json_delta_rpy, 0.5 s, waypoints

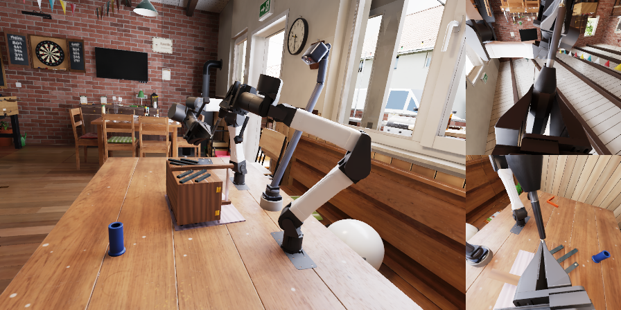R 301 18 324, -25 86 -45, 87 40 28, 1. L 256 49 438, 36 -92 16, 89 39 26, 34. Camera 474 923 483, -28 -93 -24, -96 27 7

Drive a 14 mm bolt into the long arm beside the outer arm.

{"right": {"position": {"x": -0.8, "y": 0.4, "z": 0.6}, "rotation": {"roll": 0.2, "pitch": 0.1, "yaw": 0.2}}, "left": {"position": {"x": -1.3, "y": 0.5, "z": 2.7}, "rotation": {"roll": -0.5, "pitch": -0.4, "yaw": -0.1}, "grip": 0.31}}
